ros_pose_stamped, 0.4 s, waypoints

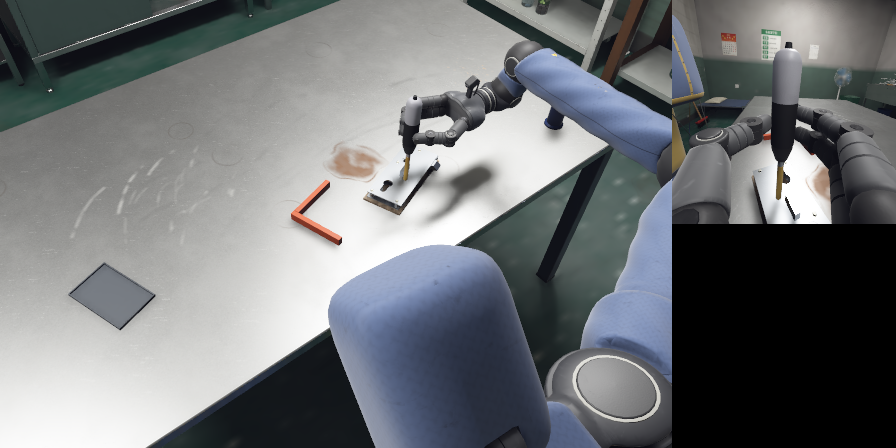R 770 -447 171, -9 100 1, 100 9 0, 26, tips 0 -26 176, 15 23 178, -15 23 178. Base. Camera -23 142 997, 58 -30 -76, -46 -89 0
pose: {position: {x: 0.7702, y: -0.4475, z: 0.1713}, orientation: {x: -0.475, y: -0.518, z: -0.481, w: 0.524}}
gripper: {position: 0.0260}
thumb: {thumb_x: 0.0000, thumb_y: -0.0256, thumb_z: 0.1757}
index: {index_x: 0.0152, index_y: 0.0230, index_z: 0.1776}
middle: {middle_x: -0.0152, middle_y: 0.0230, middle_z: 0.1775}
base: {forward: 0.0000, left: 0.0000, turn_left: 0.000}

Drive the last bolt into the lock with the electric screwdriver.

pose: {position: {x: 0.7692, y: -0.4496, z: 0.1677}, orientation: {x: -0.475, y: -0.518, z: -0.481, w: 0.524}}
gripper: {position: 0.0119}
thumb: {thumb_x: 0.0000, thumb_y: 0.0031, thumb_z: 0.1638}
index: {index_x: 0.0152, index_y: 0.0004, index_z: 0.1690}
middle: {middle_x: -0.0152, middle_y: 0.0009, middle_z: 0.1694}
base: {forward: 0.0001, left: 0.0005, turn_left: 0.000}
